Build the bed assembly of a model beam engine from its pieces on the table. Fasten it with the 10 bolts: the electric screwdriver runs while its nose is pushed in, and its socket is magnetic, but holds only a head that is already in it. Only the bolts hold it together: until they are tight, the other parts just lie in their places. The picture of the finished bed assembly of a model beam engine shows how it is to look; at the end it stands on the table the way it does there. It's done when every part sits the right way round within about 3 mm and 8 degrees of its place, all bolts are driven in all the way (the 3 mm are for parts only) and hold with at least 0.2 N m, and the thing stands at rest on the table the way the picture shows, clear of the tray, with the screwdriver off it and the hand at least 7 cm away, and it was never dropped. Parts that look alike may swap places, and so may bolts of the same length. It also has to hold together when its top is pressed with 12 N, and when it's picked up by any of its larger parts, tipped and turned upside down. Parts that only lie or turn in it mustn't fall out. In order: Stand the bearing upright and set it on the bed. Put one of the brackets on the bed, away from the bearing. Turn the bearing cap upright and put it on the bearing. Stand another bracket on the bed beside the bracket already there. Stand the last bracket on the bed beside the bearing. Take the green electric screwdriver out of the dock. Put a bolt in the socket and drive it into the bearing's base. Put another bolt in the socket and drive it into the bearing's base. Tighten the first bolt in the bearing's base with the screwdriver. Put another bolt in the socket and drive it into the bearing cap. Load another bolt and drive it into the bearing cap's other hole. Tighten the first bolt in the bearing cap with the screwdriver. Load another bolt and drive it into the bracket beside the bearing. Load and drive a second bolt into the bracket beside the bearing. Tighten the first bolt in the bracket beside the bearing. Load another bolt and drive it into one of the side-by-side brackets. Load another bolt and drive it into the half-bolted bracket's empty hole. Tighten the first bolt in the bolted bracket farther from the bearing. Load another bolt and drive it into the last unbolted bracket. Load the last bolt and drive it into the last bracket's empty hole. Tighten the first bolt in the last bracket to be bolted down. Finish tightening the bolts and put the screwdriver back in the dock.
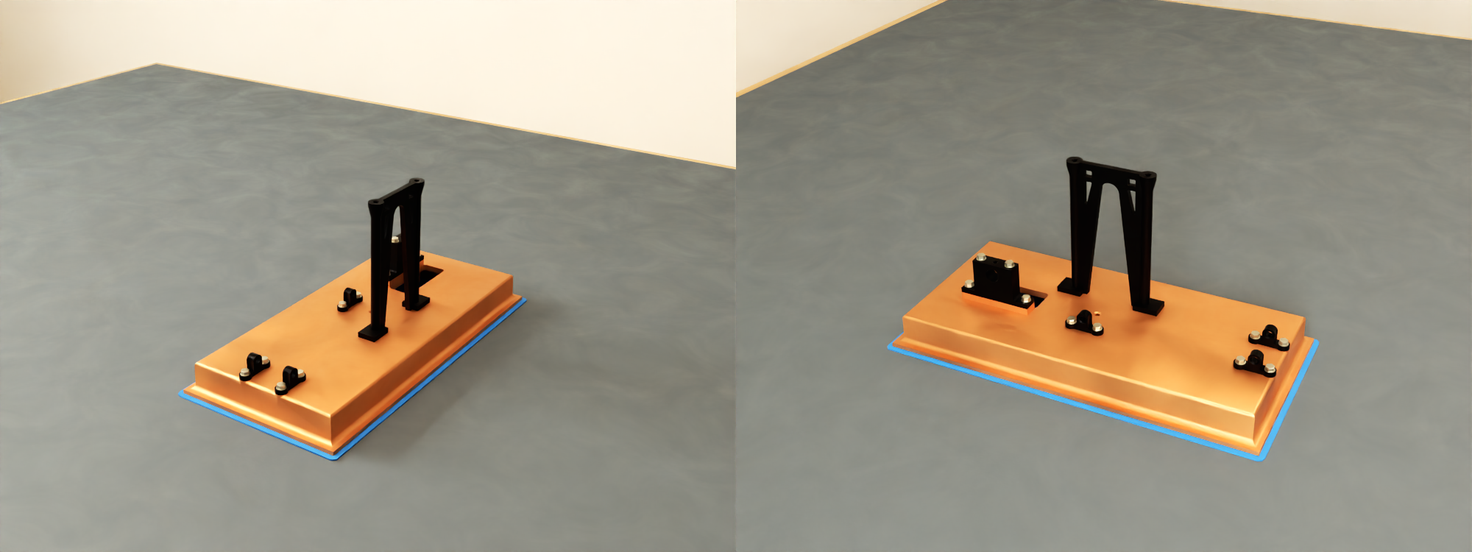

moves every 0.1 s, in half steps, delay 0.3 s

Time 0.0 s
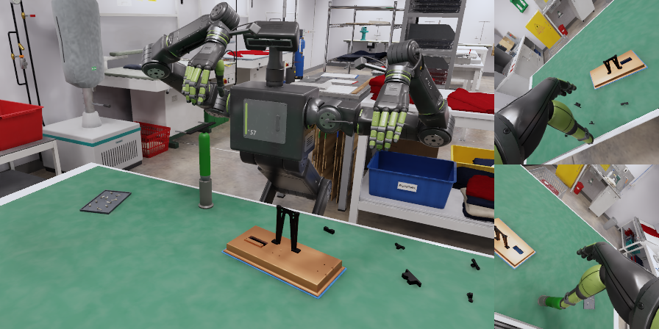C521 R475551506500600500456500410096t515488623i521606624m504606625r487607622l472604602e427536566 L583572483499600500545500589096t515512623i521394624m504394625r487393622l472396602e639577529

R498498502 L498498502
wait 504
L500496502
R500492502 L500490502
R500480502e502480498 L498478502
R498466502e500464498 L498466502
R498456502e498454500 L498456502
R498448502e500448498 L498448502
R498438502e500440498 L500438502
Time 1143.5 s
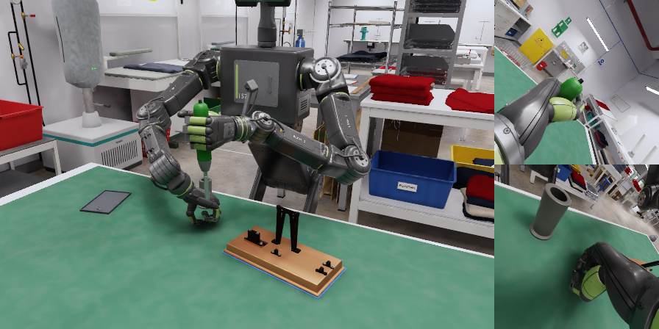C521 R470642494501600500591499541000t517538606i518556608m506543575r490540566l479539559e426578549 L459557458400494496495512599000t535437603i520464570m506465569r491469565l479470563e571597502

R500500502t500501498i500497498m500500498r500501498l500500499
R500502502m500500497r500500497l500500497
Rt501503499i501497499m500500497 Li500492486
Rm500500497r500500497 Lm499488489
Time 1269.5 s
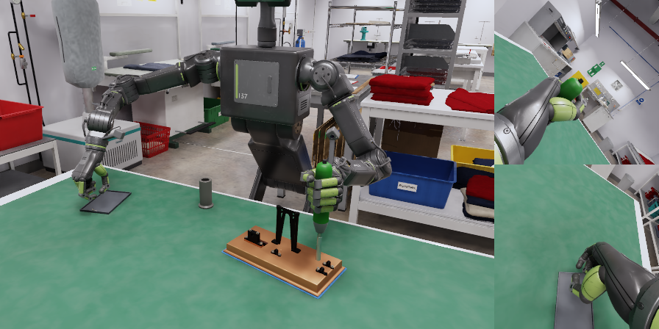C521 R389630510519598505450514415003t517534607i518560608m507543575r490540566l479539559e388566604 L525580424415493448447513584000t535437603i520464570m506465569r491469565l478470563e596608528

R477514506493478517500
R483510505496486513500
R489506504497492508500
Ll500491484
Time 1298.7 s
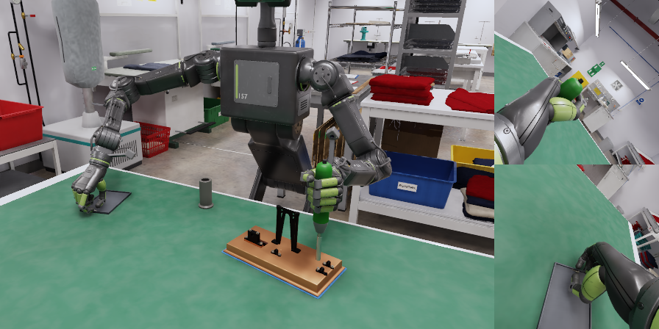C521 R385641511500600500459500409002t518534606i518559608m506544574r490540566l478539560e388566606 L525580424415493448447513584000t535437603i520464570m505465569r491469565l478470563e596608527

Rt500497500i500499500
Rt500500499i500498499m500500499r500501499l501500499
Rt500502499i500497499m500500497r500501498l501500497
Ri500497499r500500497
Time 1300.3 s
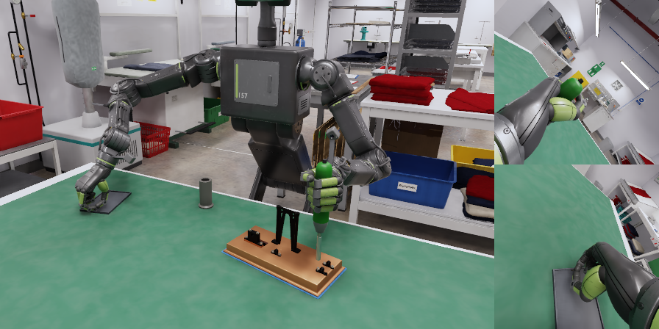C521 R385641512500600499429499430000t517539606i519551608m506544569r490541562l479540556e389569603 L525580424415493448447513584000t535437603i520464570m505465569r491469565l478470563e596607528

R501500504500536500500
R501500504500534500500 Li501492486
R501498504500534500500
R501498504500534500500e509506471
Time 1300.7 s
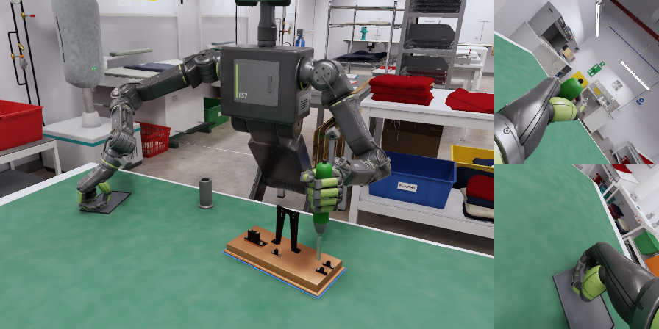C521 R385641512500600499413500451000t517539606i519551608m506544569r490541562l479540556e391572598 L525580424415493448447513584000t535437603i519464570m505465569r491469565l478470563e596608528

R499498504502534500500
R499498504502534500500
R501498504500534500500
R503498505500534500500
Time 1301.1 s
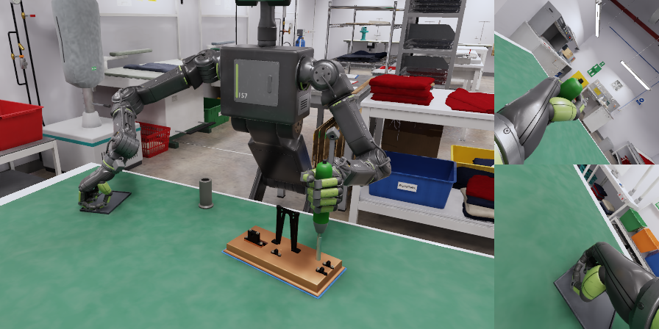C521 R385641513500600499402500479000t517539606i519550607m506544569r490541562l479540556e393575591 L525580424415493448447513584000t535437603i520464570m505465569r491469565l478470563e596608528

R503498505500534500500
R502498502500534500500
R502496502500534500500
R503498505500534500500
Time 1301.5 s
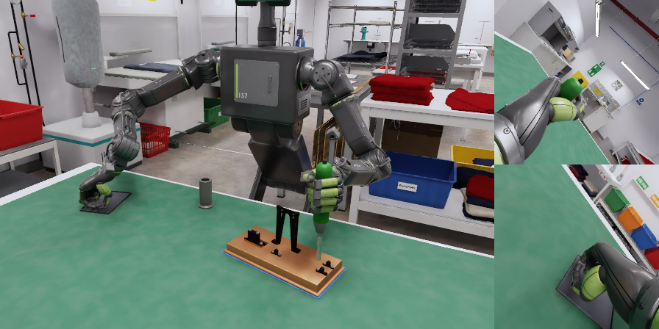C521 R385641513500600500400500503000t517539606i519551608m506544569r490541562l479540556e396577587 L525580423415493448447513584000t535437603i520464570m505465569r491469565l478470563e596608528

R503500505500534500500
R501500504500534500500e513502472
R499498504500532500500
R499496504502528500500
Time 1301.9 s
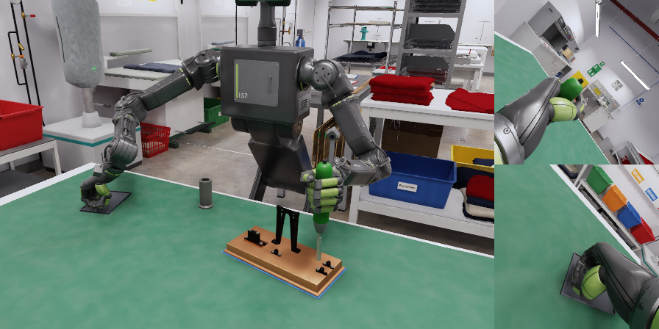C521 R386641514500600500405500532000t517539606i519551608m506544569r490541562l479540556e400580580 L525580423415493448447513584000t535437603i520464570m505465569r491469565l478470563e596608528

R499496504500522500500
R502498502500514500500
hold
Ri500499499
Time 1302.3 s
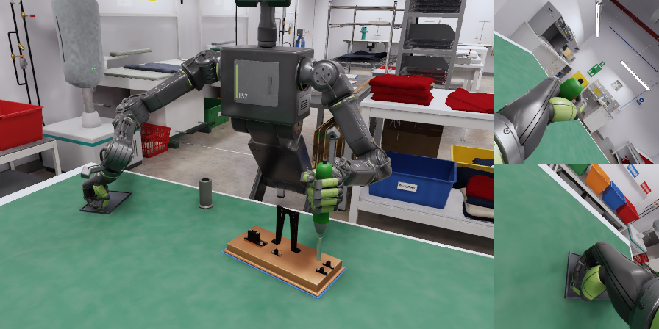C521 R386641514500600500415500553000t517539606i519551608m506544569r490541562l479540556e402580576 L526580423415493448447513584000t535437603i520464570m505465569r491469565l478470563e596608528

Rt500499500i499504500m500500502r500500502l500500502
Rt500496500i499508500
Rt500495500i499509500m500500502r499501503
Rm500500502r500500502l500500502 Li501493486
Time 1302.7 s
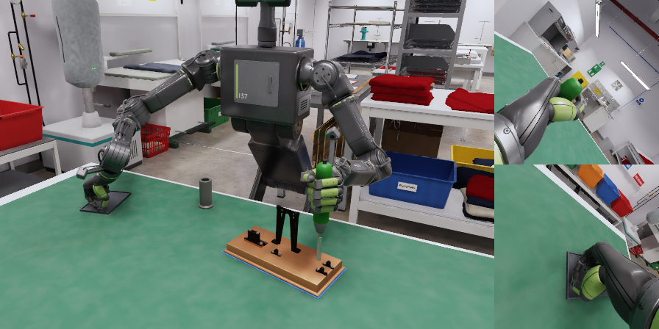C521 R386641514500600500417500556000t517539606i519551607m506544569r490541562l479540556e403581575 L526580423415493448447513584000t535437603i520464570m505465569r491469565l478470563e596608528

Rm500500502r500500502
R500494502m500500502
R500486502m500500502l500499501
R501478504
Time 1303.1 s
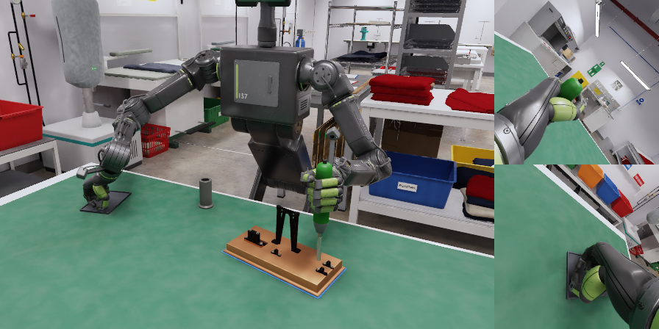C521 R386641514500600500417500556003t517534606i518560607m506544572r490541565l479540558e403581575 L526580423415493448447513584000t535437603i520464570m505465569r491469565l478470563e596608528

R504474509
R506478513
R506484513
R504492509
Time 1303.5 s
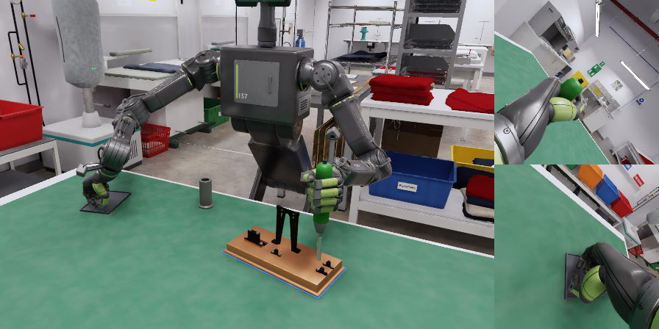C521 R386638514500600500417500556003t517534606i518560608m506543574r490541566l478539559e402580576 L525580423415493448447513584000t535437603i520464570m505465569r491469565l478470563e596608528

R503496505
hold
hold
hold
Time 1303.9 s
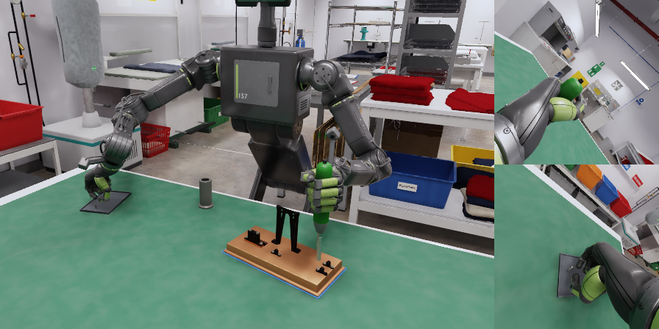C521 R387635516500600500417500556003t517534606i518560608m506543574r490541566l478539560e401579577 L526580424415493448447513584000t535437603i520464570m505465569r491469565l478470563e596608528

hold
hold
hold
hold
hold
hold
hold
hold
Lm500488490
Ll501490485
hold
hold
Ll500490485
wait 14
Lm500489489
hold
hold
hold
Ll500490486
hold
hold
Lm499488490
hold
hold
Ll499491485
hold
hold
hold
hold
Ll501490485
hold
Lm500488490
hold
hold
hold
hold
hold
hold
hold
Lr498488489
hold
hold
Li501492486m500489489
hold
Ll500491485
hold
hold
hold
hold
hold
Lm500488490r499487489
hold
hold
hold
hold
hold
hold
hold
hold
hold
hold
Ll501490484
hold
hold
hold
Lm499488490
hold
hold
hold
hold
Ll500491485
hold
hold
hold
hold
hold
hold
hold
hold
hold
Lm500489489
hold
hold
hold
Lm500488490
hold
hold
hold
hold
hold
hold
Ll500490485
Rt500498500i499502500
R497498504500494500500
R495498507498486500500t500498500i500502500
R494498509498478500500i500501500
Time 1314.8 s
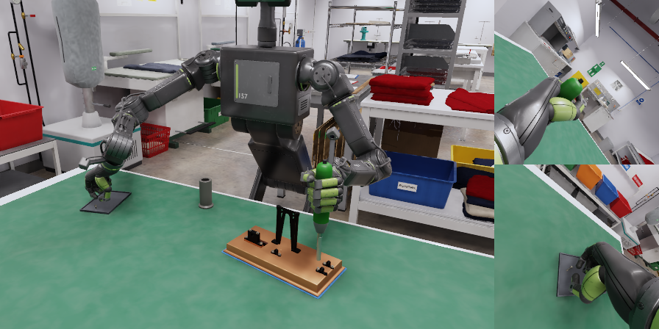C521 R387635516500600500417500556003t517534606i518560608m506543574r490541566l478539560e401579578 L525580423415493448447513584000t535437603i520464570m506465569r491469565l478470563e596608528

R492498511500474500500
R492500511500472500500
R492500511500474500500
R494500509500478500500
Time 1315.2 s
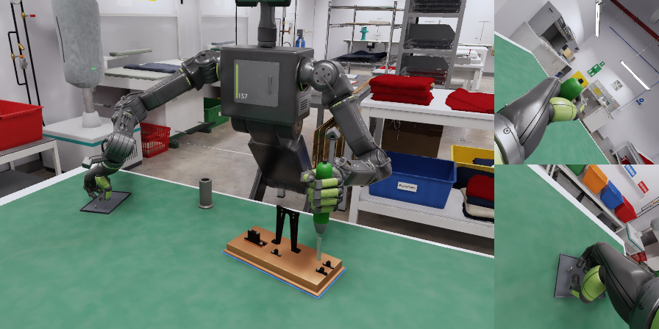C521 R387635517500600500412500548006t517532606i518563608m506544574r490541566l478539560e399579581 L526580423415493448447513584000t535437603i520464570m506465569r491469565l478470563e596608528

R495500507498480500500
R497498506498488498500
R499498504500496498500 Li500492486
hold
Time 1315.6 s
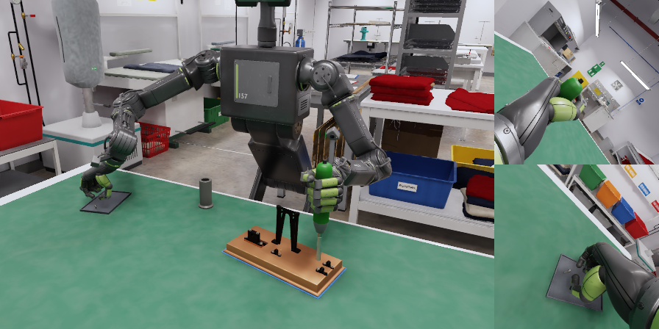C521 R385635519500600500405500530007t517532606i518563608m506544574r490541566l478539560e396577586 L525580424415493448447513584000t535437603i520464570m506465569r491469565l478470563e596608528

R500498502
hold
hold
hold
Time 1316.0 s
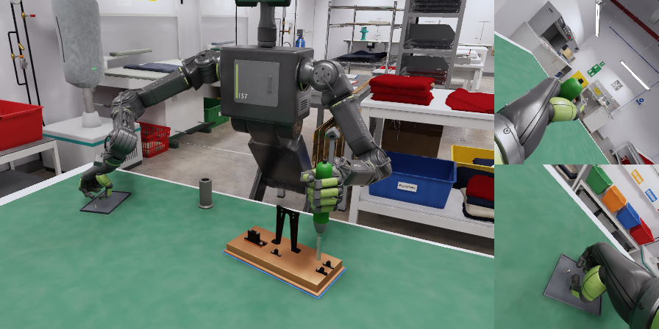C521 R385636519501600500403501524007t517532606i518563608m506544574r490541566l478539560e395577588 L525580423415493448447513584000t535437603i519464570m506465569r491469565l478470563e596608528

Li501492486m499488490
hold
hold
Lr498488489
hold
hold
Ll501490485
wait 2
Lm500488490
hold
R501504496
R498512487500498502500e504500487
R498518487 Ll500490485
R499520492
R501516496
R500510498 Lr499487489
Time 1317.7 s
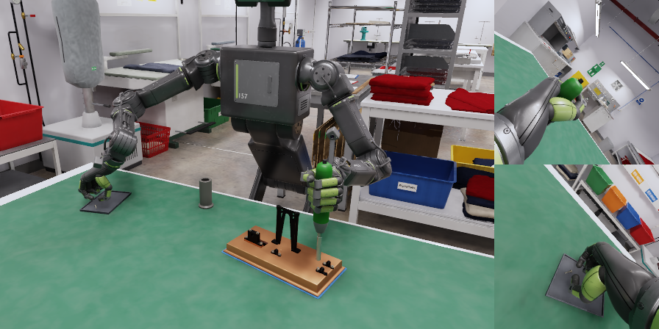C521 R384637518500600500403500524007t517532606i518563608m506544574r490541566l478539560e395577587 L525580424415493448447513584000t535437603i520464570m505465569r491469565l479470563e596608528

R500506500
hold
hold
Rt500502500i500498500
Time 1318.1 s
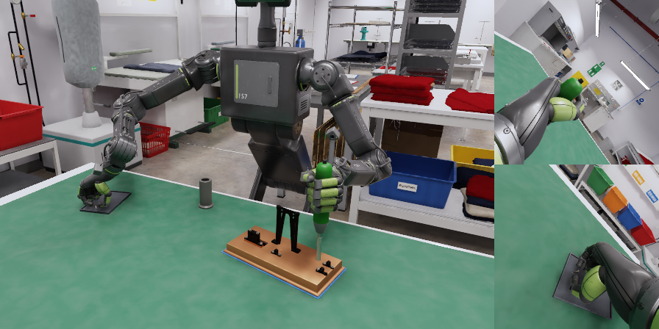C521 R384641516500600500403500524007t517532606i518563608m506544574r490541566l478539560e397579585 L525580423415493448447513584000t535437603i520464570m505465569r491469565l479470563e596608527

Rt500505500i500495500 Lm500489489
Li501493486
Ri500495500 Ll500491485
Ri500495500
Ri501495500
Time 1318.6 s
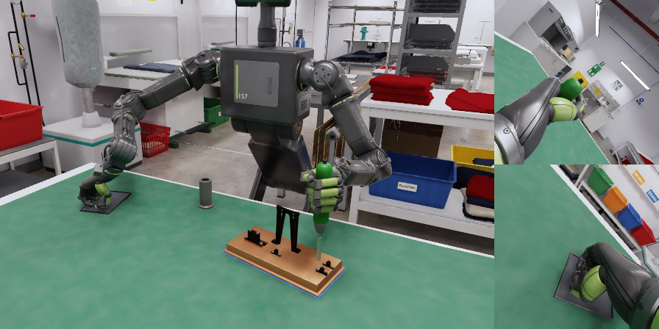C521 R384641516500600500403500524002t517534606i518560608m506544574r490541566l478539560e397579585 L525580423415493448447513584000t535437603i520464570m506465569r491469565l479470563e596608527

Rt500496500i501495500
Rt500499500i500499499 Lm500488490
Rt500501500i500499499m500500498r500500498l501500498
R501498504498506500500m500500497r500500497l501500497
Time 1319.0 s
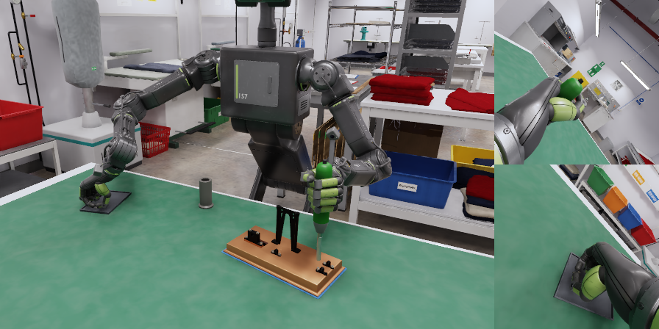C521 R384641516500600500403500524000t517537606i519554608m506544574r490541566l478539560e397579585 L525580423415493448447513584000t535437603i520464570m506466569r491469565l478470563e596608527

R503498507498516500500t500502499m500500497
R503498507500524500500i500499500m500500497r500500498l500501498
R502498509502530500500i500499500
R504498509500532500500t500501500i500499500m500500498
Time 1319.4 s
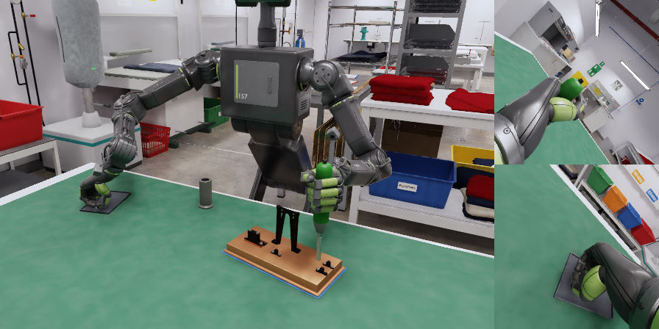C521 R384641517500600499404500527000t517537606i519553607m506544572r490541564l479539557e397579585 L525580423415493448447513584000t535437603i520464570m506465569r491469565l478470563e596608527

R505498507500532500500i500499500r500500499
R505498507500532500500 Ll500490485
R502498509500534500500t500501500
R504500509500534500500i500499500e512500480
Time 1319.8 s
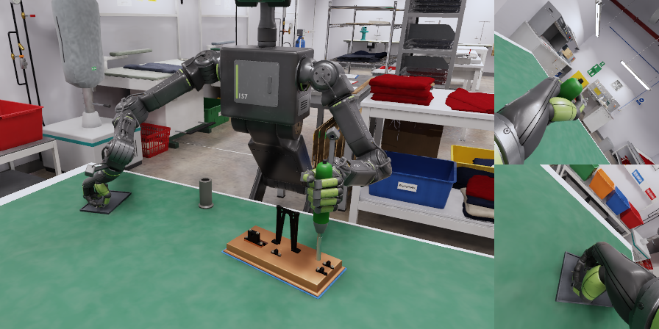C521 R385641518500600499411500546000t517537605i519552607m507544570r490541562l479540556e399581582 L525580423415493448447513584000t535437603i520464570m506465569r491469565l478470563e596608527

R504500509500532500500
R503498507500532500500t500501500
R502498509500532500500t500502500i500498499 Lm499488490
R502498509500530500500e507496483
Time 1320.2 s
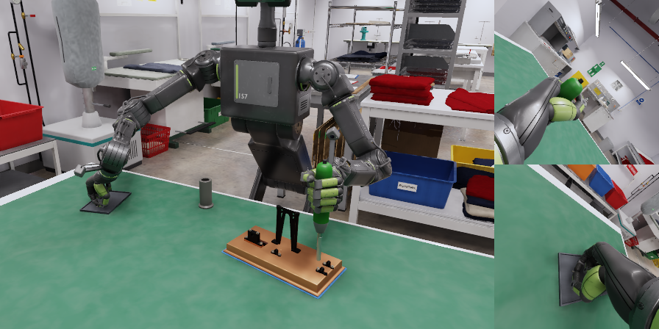C521 R386642519500600500428500569000t517538606i519552608m507544569r490541562l479540556e403582577 L525580423415493448447513584000t535437603i520464570m506465569r491469565l478470563e596608528

R502498509500530500500e501486482
R503498507500526500500e501484484
R503496505500522500500
R501496504500514500500e502492490
